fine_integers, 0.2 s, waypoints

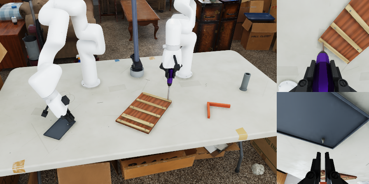R 472 -443 55, 3 42 -91, -100 7 0, 8. L 366 124 196, 5 -1 -100, 1 -100 1, 27. Camera 1471 -266 861, -81 15 -56, 18 98 0
47153,-44281,5550,-19113,20412,4225,770,36642,12369,19637,31268,154,826,2716

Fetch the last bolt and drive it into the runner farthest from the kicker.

47165,-44302,5632,-19115,20410,4226,885,36655,12363,19160,31267,147,827,150
